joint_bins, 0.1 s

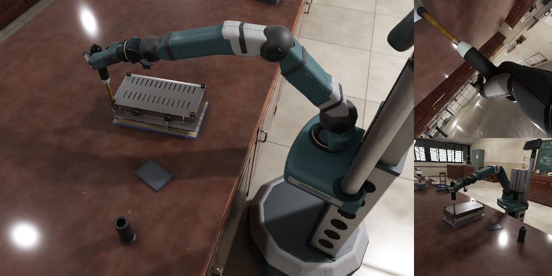R joints -23 37 67 -4 -91, 823 288 277, 96 -25 -14, 23 97 -12, 0, tips 35 62 104, 20 35 71, 6 34 71. Torso joints 419. Base. Camera 13 847 944, 34 -53 -78, -84 -53 -1

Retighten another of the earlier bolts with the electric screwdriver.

128 128 128 128 128 0 128 128 128 128 128 128 128 128 128 128 128 128 128
